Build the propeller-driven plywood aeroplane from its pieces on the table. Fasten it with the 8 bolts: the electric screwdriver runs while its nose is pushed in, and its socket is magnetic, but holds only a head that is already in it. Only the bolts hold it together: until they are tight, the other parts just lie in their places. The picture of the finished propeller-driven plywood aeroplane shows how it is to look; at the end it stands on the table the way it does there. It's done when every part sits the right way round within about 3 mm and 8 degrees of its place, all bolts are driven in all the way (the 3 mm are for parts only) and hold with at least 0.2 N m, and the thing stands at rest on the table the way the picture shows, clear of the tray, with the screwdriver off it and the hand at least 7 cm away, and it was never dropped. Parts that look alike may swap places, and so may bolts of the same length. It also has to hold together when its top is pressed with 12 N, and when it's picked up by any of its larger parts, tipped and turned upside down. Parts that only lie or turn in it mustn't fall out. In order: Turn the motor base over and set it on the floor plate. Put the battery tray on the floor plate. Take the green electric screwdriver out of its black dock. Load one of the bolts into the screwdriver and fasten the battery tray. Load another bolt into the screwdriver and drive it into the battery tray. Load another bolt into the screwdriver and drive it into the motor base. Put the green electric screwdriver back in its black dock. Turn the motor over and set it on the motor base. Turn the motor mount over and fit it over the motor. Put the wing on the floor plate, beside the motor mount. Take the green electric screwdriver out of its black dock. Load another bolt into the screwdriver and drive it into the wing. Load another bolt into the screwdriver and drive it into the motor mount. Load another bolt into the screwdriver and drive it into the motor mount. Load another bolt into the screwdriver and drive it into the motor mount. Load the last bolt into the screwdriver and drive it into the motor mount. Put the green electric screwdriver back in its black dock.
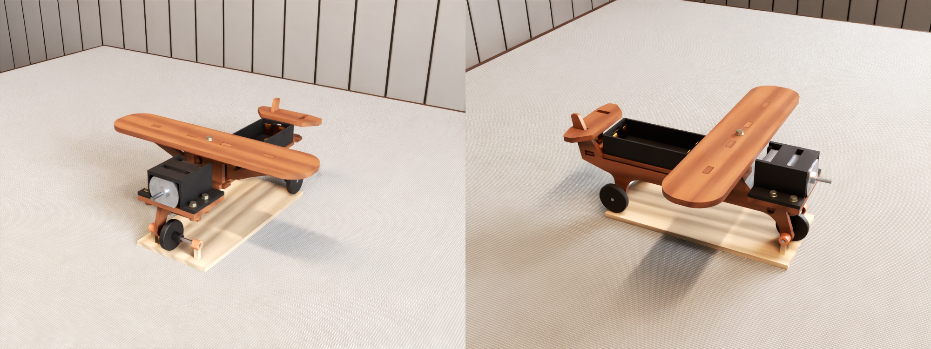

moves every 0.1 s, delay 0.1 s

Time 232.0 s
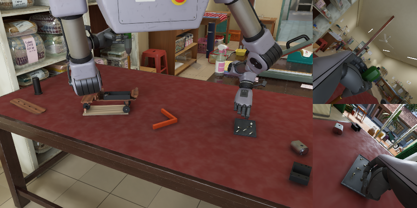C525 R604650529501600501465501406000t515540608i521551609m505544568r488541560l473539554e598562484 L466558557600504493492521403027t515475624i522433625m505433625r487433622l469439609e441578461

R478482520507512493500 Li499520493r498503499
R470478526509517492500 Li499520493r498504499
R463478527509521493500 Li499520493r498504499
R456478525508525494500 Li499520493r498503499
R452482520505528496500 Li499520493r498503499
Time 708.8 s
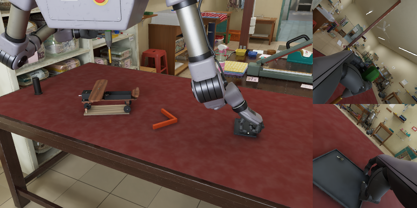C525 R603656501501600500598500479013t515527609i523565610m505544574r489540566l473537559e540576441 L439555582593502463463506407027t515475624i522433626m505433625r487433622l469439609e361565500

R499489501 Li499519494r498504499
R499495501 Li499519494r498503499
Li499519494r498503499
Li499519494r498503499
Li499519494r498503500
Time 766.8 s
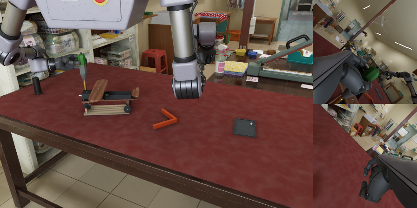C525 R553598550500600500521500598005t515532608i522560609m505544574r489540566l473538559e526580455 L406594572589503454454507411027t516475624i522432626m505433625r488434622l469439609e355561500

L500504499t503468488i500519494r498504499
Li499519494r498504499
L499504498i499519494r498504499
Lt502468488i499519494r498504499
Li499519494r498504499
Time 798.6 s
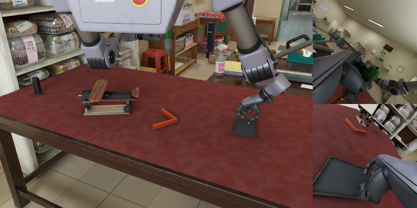C525 R607652525500600500419500558013t515527608i523565609m505544574r489540566l473538559e583566459 L512557553553513416416520450027t515475624i522433626m505433625r488434622l469438610e446569503

Li499519494r498503499
Li499519494r498503499
Li499519494r498503499
Li499519494r498503499
Li499519494r498503499
Li499519494r498503499
Li499519494r498503500
Li499519494r498503500
Li499519494r498503499
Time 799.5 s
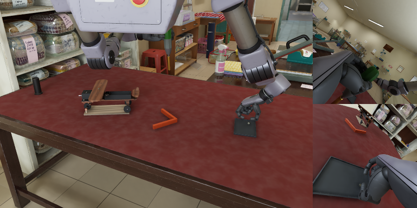C525 R607652525500600500419500558013t515527608i523565609m505544574r489540566l473538559e583566459 L512557553553513416416520450027t515475624i522433626m505433625r487433622l469438610e446569503

Li499519494r498504499
Li499519494r498504499
Li499519494r498503499
Li499519494r498503499
Lt505467488i499519493r498503499
Li499519493r498503499
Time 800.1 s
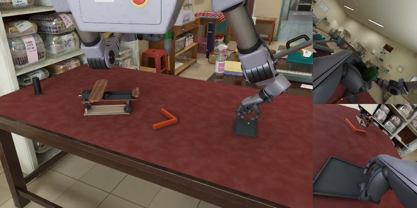C525 R607652525500600500419500558013t515527608i523565609m505544574r489540566l473538559e583566459 L512557553553513416416520450027t515475624i522433626m505433625r488434622l469438610e446569503

Li499519494r498503499
Li499519494m500509497r498502500
Li499519494r498502500
Li499519494r498503500
Li499519494r498504499
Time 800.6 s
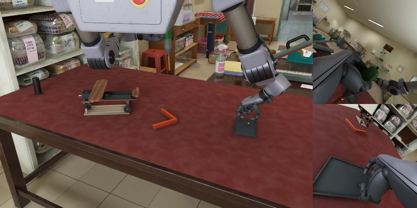C525 R607652525500600500419500558013t515527608i523565609m505544574r489540566l473538559e583566459 L512557553553513416416520450027t516475624i522433626m505433625r487433622l469438610e446569503

Li499520494r498504499
Li499520494r498504499
Li499520493r498503499
Li499520493r498503499
Li499520493r498503499
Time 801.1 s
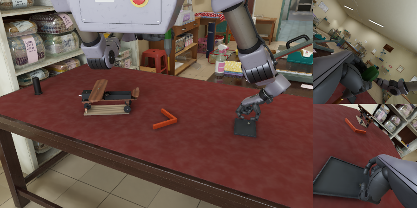C525 R607652525500600500419500558013t515527608i523565609m505544574r489540566l473538559e583566459 L512557553553513416416520450027t516475624i522433626m505433625r488434622l469438610e446569503

Li499519494r498503499
Li499519494r498503499
Li499519494r498503499
Li499519493r498503500
Li499520493r498503500
Li499519493r498503499
Li499519494r498504499
Li499519494r498504499
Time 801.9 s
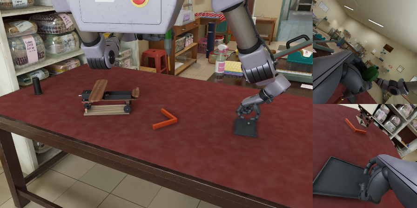C525 R607652525500600500419500558013t515527608i523565609m505544574r489540566l473538559e583566459 L512557553553513416416520450027t516475624i522433626m505433625r488434622l469438610e446569503

Li499519494r498503499
Li499520493r498503499
Lt504468488i499520493r498503499
Li499519494r498503499
Li499519494r498503499
Li499519494r498503499
Li499519493r498503500
Li499519493r498503500
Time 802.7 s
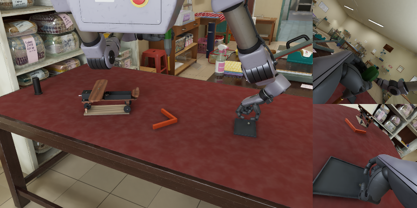C525 R607652525500600500419500558013t515527608i523565609m505544574r489540566l473538559e583566459 L512557553553513416416520450027t516475624i522433626m505433625r488434622l469438610e446569503

Li499519493r498503499
Li499519494r498504499
Li499519494r498504499
Li499519494r498503499
Li499519494r498503499
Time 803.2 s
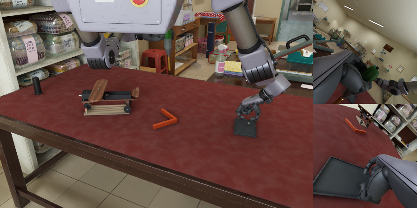C525 R607652525500600500419500558013t515527608i523565609m505544574r489540566l473538559e583566459 L512557553553513416416520450027t516475624i522433625m505433625r488434622l469438610e446569503

Li499519494r498503499
Li499519494r498503499
Li499519494r498503499
Li499519494r498503499
Li499519494r498503499
Li499519494m500510496r498503499
Li499519494r498503500
Li499519494r498502500
Li499519494r498503499
Li499519494r498504499
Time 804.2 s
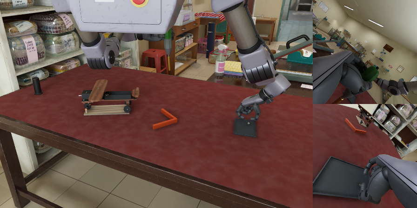C525 R607652525500600500419500558013t515527608i523565609m505544574r489540566l473538559e583566459 L512557553553513416416520450027t516475624i522433625m505433625r488434622l469438610e446569503

Li499519494r498503499
Li499519494r498503499
Li499519494r498503499
Li499519494r498503500
Li499519494r498502500
Li499519494r498503499
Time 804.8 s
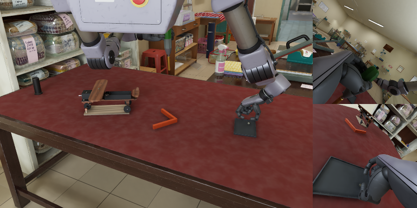C525 R607652525500600500419500558013t515527608i523565609m505544574r489540566l473538559e583566459 L512557553553513416416520450027t516475624i522433625m505433625r488434622l469438610e446569503

Li499519494r498504499
Li499519494r498503499
Li499519494r498503499
Li499519494r498503499
Li499519494r498503499
Lt504467488i499519494r498503500
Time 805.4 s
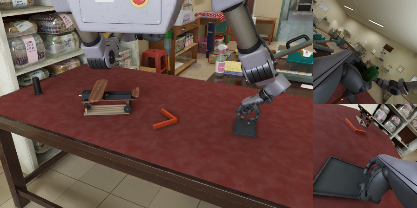C525 R607652525500600500419500558013t515527608i523565609m505544574r489540566l473538559e583566459 L512557553553513416416520450027t516475624i522433625m505433625r488434622l469438610e446569503

Li499519494r498503500
Li499519494r498503499
Li499519494r498504499
Li499519494r498504499
Li499519494r498503499
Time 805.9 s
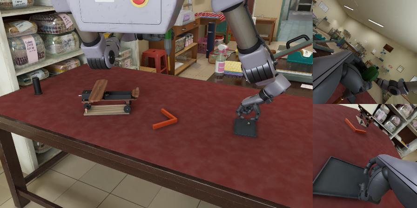C525 R607652525500600500419500558013t515527608i523565609m505544574r489540566l473538559e583566459 L512557553553513416416520450027t516475624i522433625m505433625r488434622l469438610e446569503

Li499519494r498503499
Li499519494r498503499
Li499519494r498503499
Li499519494r498503499
Li499519494r498503499
Li499519494r498503500
Li499519494r498503500
Li499519494r498503499
Li499519494r498504499
Li499519494r498504499
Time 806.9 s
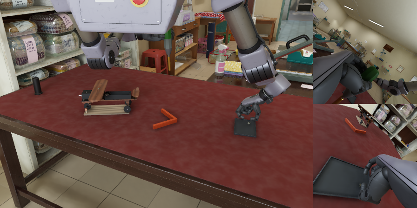C525 R607652525500600500419500558013t515527608i523565609m505544574r489540566l473538559e583566459 L512557553553513416416520450027t515475624i522433625m505433625r488434622l469438610e446569503

Li499519494r498503499
Li499519494r498503499
Li499519494r498503499
Li499519494r498503499
Li499519494r498503499
Li499519494r498503499
R501500500500502500500t500504500i500497500 Li499519494r498503500
R503499501500507500500t500502500i500499500 Li499519494r498502500
R505497501500513500500t501504499i500497499m500500499r500500499l500500499 Li499519494r498503499
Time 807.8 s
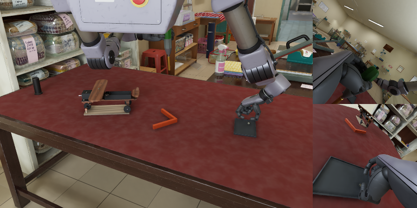C525 R607652525500600500419500559012t515528608i522565609m505544574r489540566l473538559e583566459 L512557553553513416416520450027t515475624i522433625m505433625r488434622l469438610e446569503

R508496501500519500500t501506498i500495498m500500497r500500497l500500497 Li499519494r498504499
R508498501500521500500t501508497i500493497 Li499519494r498503499
R507502501500518500500i500494498m500500497r500500497l500500498 Li499519494r498503499
R504507501500513500500t500505499i500496499m500500497r500500497l500500498 Li499519494r498503499
R502513501t499495503i500504503m500500503r500500504l500500503 Li499519494r498503499
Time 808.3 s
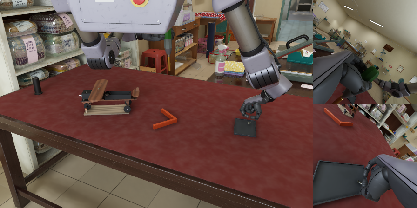C525 R610651526500600500442500581000t516537605i522556607m505544570r489540562l473538556e584568450 L512557552553513416416520450027t515475624i522433625m505433625r488434622l469438610e446569503

R500516501500502500500 Li499519494r498503500
R500513502r500500504 Li499519494r498503500
R500508501 Li499519494r498503499
R500504500 Li499519494r498504499
Li499519494r498504499
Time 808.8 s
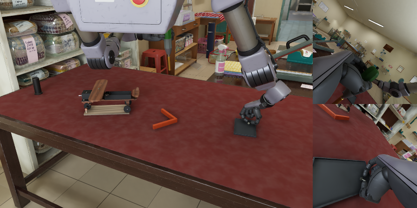C525 R610657526500600499445500583006t515532608i522561610m505544574r489540566l473538559e582568455 L512557553553513416416520450027t515475624i522433625m505433625r488434622l469438610e446569503

Li499519494r498503499
Li499519494r498503499
Li499519494r498503499
Li499519494r498503499
Li499519494r498503499
Li499519494r498503500
Li499519494r498502500
Li499519494r498503499
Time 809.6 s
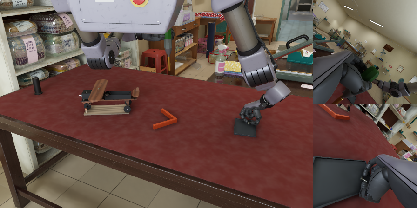C525 R610658526500600500445500583006t515532608i522561610m505544574r489540566l473538559e582568455 L512557553553513416416520450027t515475624i522433625m505433625r487433622l469438610e446569503

R500501500 Li499519494r498504499
R500502500 Li499519494r498503499
R500502501 Li499519494r498503499
R500502501 Li499519494r498503499
R500503500 Li499519494r498503499
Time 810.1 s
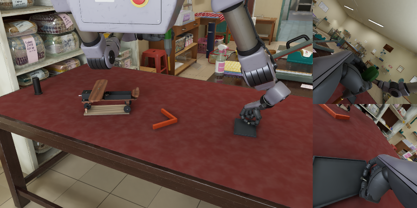C525 R611658526500600500444500583006t516532608i522560609m505544574r489540566l473538559e582568456 L512557553553513416416520450027t515475624i522433625m505433625r488434622l469438610e446569503

Rt500501500 Li499519494r498503500
Rt500505501i500496501 Li499519494r498503500
Li499519494r498503499
Ri500496501 Li499519494r498504499
Rt500502500i500495500 Li499519494r498504499
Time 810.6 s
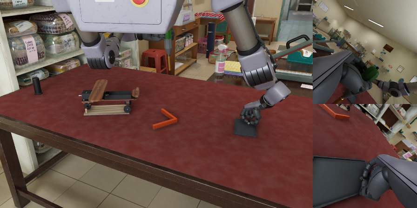C525 R611658527500600500444500583000t516537608i522557609m505544574r489540566l473538559e582568456 L512557553553513416416520450027t515475624i522433625m505433625r488434622l469438610e446569503

Rt500502500 Li499519494r498503499
Rt500502500i500496500 Li499519494r498503499
Rt500500501i500499501 Li499519494r498503499
Rt500501499i500499499r500500499 Li499519494r498503499
Rt500502499i500498499m500500498r500500497l500500498 Li499519494r498503499
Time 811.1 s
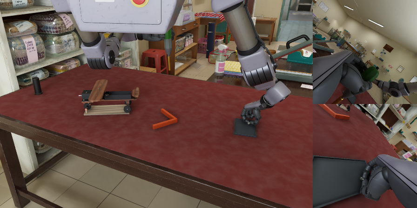C525 R611658527500600500445500583000t516538608i521552609m505544574r489540566l473538559e582568456 L512557553553513416416520450027t515475624i522433625m505433625r488434622l469438610e446569503

Rt500503499i500497499m500500497 Li499519494r498503500
Ri500497499m500500497r500500497l500500497 Li499519494r498503500
Rt501504499i500496499m500500497r500500497 Li499519494r498503499
Rt501503499i500497499m500500497r500501498l500501498 Li499519494r498504499
Li499519494r498504499
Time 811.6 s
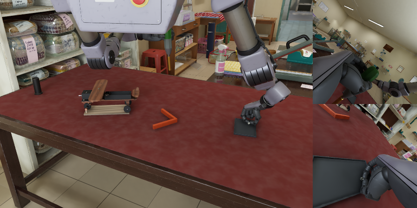C525 R611658527500600500445500583000t515539607i521551609m505544569r489540561l473538556e582568456 L512557553553513416416520450027t515475624i522433625m505433625r488434622l469438610e446569503

Rr500501499 Li499519494r498503499
Li499519494r498503499
Li499519494r498503499
Li499519494r498503499
R500500499 Li499519494r498503499
R500498498 Li499519494r498503500
R500494499 Li499519494r498503500
R500489500i500496498 Li499519494r498503499
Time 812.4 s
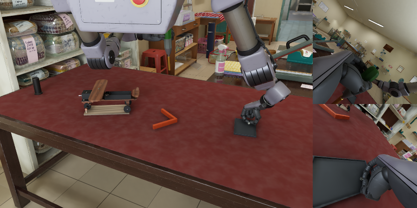C525 R611658526500600500445500583000t515539607i521551609m505544568r488541560l473539555e582568455 L512557553553513416416520450027t515475624i522433625m505433625r487434622l469438610e446569503

R500482501 Li499519494r498504499
R499482501t501503499 Li499519494r498504499
R499489500 Li499519494r498503499
Li499519494r498503499
Li499519494r498503499
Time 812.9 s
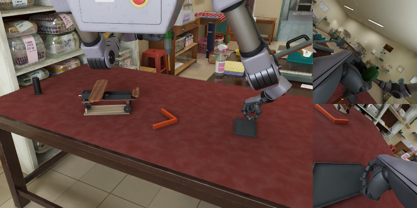C525 R610651526500600499445501583000t515539607i521551609m505544568r488541560l473539555e583568449 L512557552553513416416520450027t515475624i522433625m505433625r488434622l469438610e446569503

Li499519494r498503499
Li499519494r498503499
Li499519494r498503500
Li499519494r498503500
Li499519494r498503499
Li499519494r498504499
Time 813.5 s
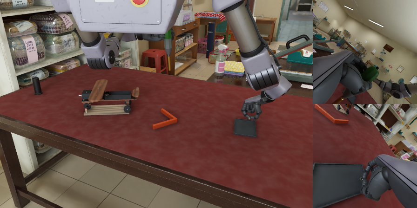C525 R610651526500600500445500583000t515539607i521551609m505544568r488541560l473539555e583568449 L512557553553513416416520450027t515475624i522433625m505433625r488434622l469438610e446569503

Li499519494r498504499
Li499519494r498503499
Li499519494r498503499
Li499519494r498503499
Li499519494r498503499
Ri500496497 Li499519494r498503499
Li499519494r498503499
Li499519494r498503500
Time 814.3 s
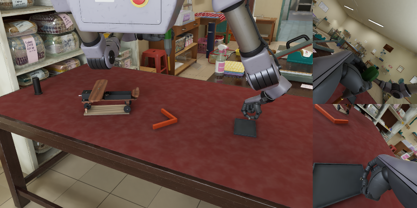C525 R610651526500600500445500583000t515539607i521551609m505544568r488541560l473539555e583568449 L512557553553513416416520450027t515475624i522433625m505433625r488434622l469438610e446569503

Li499519494r498502500
Li499519494r498503499
Li499519494r498504499
R495497502499501501500 L500499500500497499500i499519494r498503499
R486494506498502504500 L499500500500493499500i499519494r498503499
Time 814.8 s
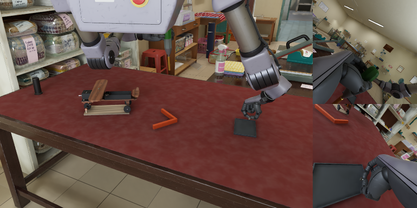C525 R610651526500600499445500583000t515539607i521551609m505544568r488541560l473539555e583568449 L512557553554513417416520449027t515475624i522433625m505433625r488434622l469438610e446569503

R474490510496504507500 L498501499499489498500i499519494r498503499
R465487514494506511500 L498500499499485497500i499519494r498503499
R459483518493508513500 L498500499499484497500i499519494r498503500
R458482519492508513500 L499500499499487498500i499519494r498502500
R456481520492508514500 L499500499499492499500i499519494r498503499
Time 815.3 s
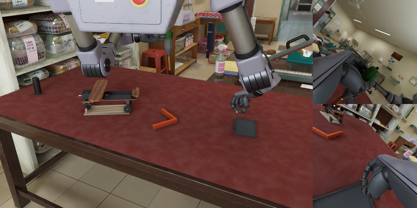C525 R594645532484598491453500588000t515539607i521551609m505544568r488541560l473539555e579571450 L512557553571510430430522432027t515475624i522433625m505433625r487433622l469438610e443574493

R455481521492508514500 Li499519494r498504499
R454480520492509514500t501503500 Li499519494r498503499
R455482518493509514500 Li499519494r498503499
R454482517493509514500 Li499519494r498503499
R454482517492508514500 Li499519494r498503500
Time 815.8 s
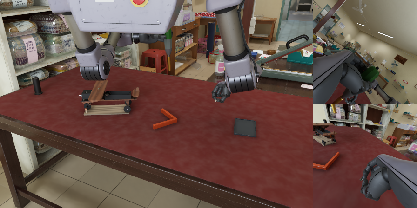C525 R570635542458589483467503594000t515540608i521551609m505544568r488541560l473539555e569574455 L512558553574509434434522429027t515475624i522433625m505433625r488434622l469438610e442576489

R454481519492508514500i500495497 Li499519494r498502500
R455481520493508515500 Li499519494r498503499
R455481519493508515500 Li499519494r498504499
R456482517492508514500 Li499519494r498503499
R455482517492508514500 Li499519494r498503499
